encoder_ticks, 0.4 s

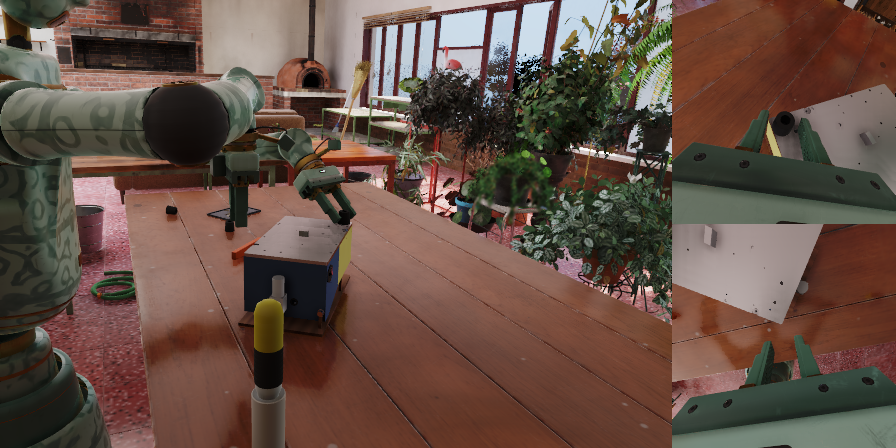R joints 107 50 -89 122 -122 113 35, 429 -199 203, 0 0 -100, 0 -100 0, 30. L joints 78 4 -57 52 -119 62 -50, 690 -72 153, 32 -70 -64, -91 -42 0, 42. Torso joints 255. Base. Camera 237 -1055 459, 39 87 -29, 92 -39 4
3264,2623,1037,3440,664,3339,2443,30,2938,2090,1394,2643,689,2757,1484,42,255,0,0,2048

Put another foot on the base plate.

3264,2622,1037,3439,664,3339,2443,30,2963,2112,1386,2680,686,2795,1512,42,255,0,0,2048
